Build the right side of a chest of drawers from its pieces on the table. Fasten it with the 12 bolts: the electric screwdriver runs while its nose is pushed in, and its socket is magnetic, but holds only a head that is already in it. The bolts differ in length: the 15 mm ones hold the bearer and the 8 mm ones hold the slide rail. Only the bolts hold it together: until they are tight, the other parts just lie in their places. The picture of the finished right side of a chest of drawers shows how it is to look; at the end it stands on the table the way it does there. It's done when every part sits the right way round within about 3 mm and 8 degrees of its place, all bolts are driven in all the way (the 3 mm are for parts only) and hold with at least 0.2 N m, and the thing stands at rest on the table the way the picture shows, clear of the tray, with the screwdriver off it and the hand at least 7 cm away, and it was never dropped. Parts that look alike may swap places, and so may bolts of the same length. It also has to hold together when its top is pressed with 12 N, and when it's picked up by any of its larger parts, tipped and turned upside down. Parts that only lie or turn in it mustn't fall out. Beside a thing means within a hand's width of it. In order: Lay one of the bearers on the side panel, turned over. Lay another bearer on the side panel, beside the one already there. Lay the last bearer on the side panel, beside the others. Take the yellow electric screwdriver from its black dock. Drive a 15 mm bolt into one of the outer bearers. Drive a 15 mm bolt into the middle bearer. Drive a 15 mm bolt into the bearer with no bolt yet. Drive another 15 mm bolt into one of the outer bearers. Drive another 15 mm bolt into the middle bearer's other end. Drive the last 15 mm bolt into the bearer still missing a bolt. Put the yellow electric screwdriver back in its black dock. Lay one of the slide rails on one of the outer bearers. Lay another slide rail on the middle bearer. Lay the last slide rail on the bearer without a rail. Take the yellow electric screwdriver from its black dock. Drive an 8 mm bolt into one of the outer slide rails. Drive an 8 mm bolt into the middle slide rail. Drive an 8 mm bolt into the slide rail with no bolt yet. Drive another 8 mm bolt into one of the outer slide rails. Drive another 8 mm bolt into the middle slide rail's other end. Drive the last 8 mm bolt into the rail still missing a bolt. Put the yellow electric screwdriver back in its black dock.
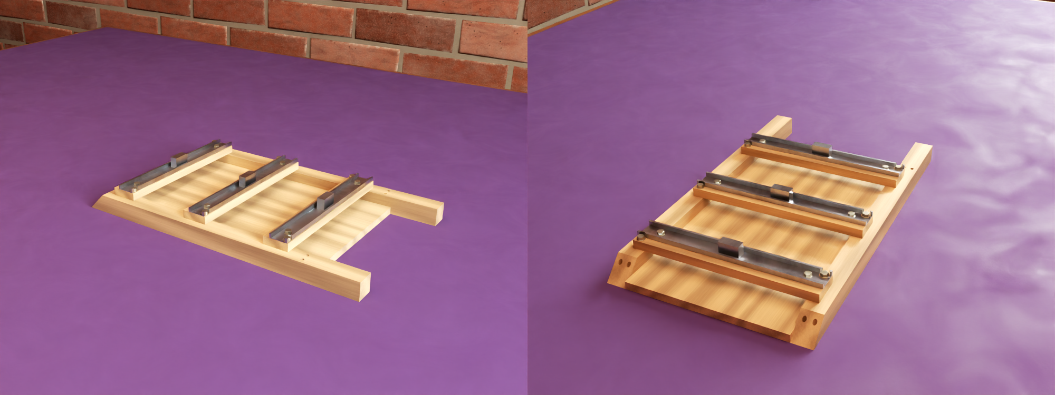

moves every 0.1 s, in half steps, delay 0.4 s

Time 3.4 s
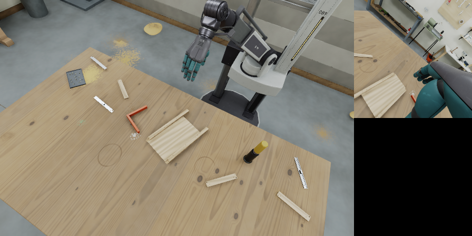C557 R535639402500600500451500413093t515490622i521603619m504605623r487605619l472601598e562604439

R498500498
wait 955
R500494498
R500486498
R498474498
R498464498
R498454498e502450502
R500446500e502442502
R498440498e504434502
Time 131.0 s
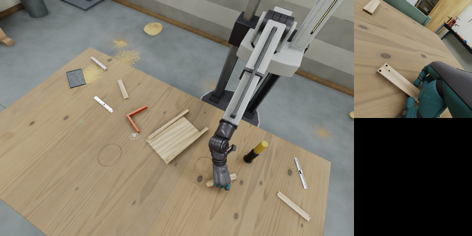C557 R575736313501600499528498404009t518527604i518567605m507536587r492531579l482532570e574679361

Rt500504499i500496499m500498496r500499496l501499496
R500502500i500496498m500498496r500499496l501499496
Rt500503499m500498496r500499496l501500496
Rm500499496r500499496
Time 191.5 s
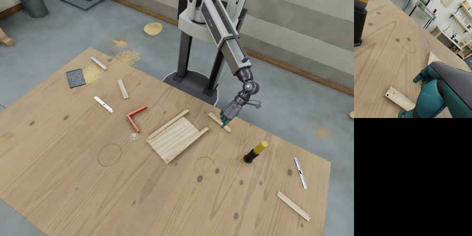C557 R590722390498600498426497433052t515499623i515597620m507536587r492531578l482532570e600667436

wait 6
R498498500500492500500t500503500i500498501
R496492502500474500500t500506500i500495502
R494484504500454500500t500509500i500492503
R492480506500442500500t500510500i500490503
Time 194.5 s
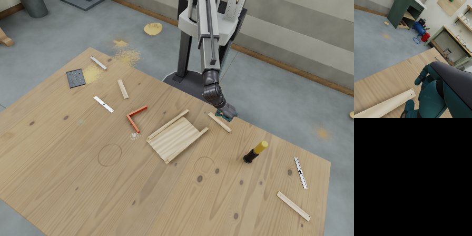C557 R585717396502600498600498494018t517522604i517573605m507537587r492531578l482532570e556663419

R494522506504440502500
R494520504502446500500
R494516502502458500500
R496510500502478502500
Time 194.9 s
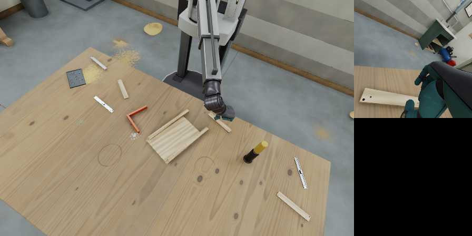C557 R584722397502600500591499542018t517522604i517573605m507537587r492531578l482532570e559667407

hold
hold
hold
hold
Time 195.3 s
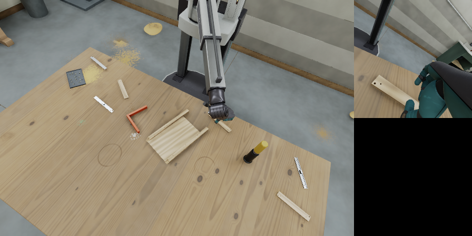C557 R584725398502600501574498567018t517522604i517573605m507537587r492531578l482532570e563670400

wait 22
R498504500
R500522498500498498500
R500538498500496498500
R500544498
R500538498500498500500
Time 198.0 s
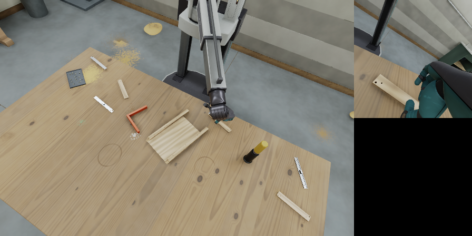C557 R584725398501600501574498567018t517522604i517573605m507537587r492531578l482532570e563670400

R500524498
hold
hold
hold
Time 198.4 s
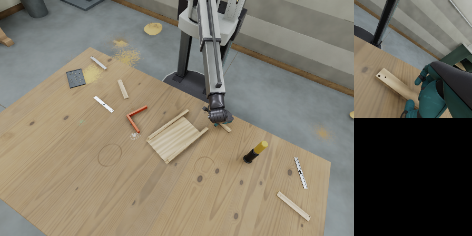C557 R584734398502600501573498569018t517522604i517573605m507537587r492531578l482532570e564678399

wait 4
R498500500
R498502500
R498504500
R498504500
R498506500
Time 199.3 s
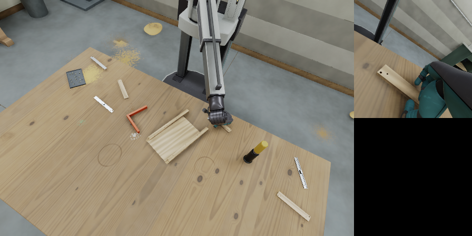C557 R584735397502600501573498569018t517522604i517573605m507537587r492531578l482532570e564679399

R500506500
R498506500
R498500500
hold
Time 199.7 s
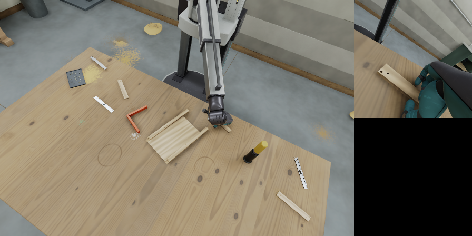C557 R584736397502600501572498569018t517522604i517573605m507537587r492531578l482532570e564680399

Ri500501500
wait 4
Rt500499501
hold
Ri500500501
Rt501503500i500497501
Rt501505499i501495500
hold
Ri500495499
R498500500t500502500i500495500
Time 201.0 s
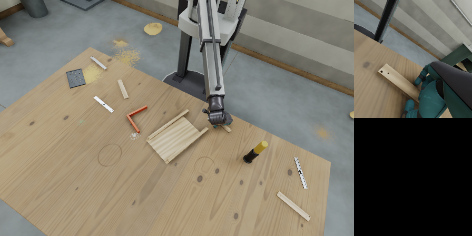C557 R584736398502600501573498569018t517522605i517574605m507537587r492531578l482532570e564680399

Ri500495500
Rt500502500i501495500
Rt500503500i500500499
Rt500500499i500499499r500500499
